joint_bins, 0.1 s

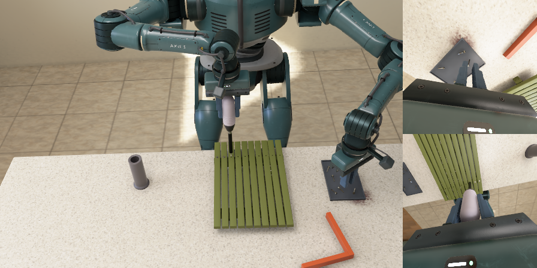R joints 105 22 -95 100 104 -89 76, 421 -38 222, 0 0 -100, 3 -100 0, 34. L joints 66 44 -69 81 73 -91 70, 528 276 57, 0 0 -100, 58 -82 0, 12. Torso joints 342. Base. Camera 1299 -4 986, -72 -9 -69, -5 100 -8

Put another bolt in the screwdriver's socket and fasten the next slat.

128 129 128 131 127 129 130 1 126 128 127 129 127 130 129 28 128 128 128 128
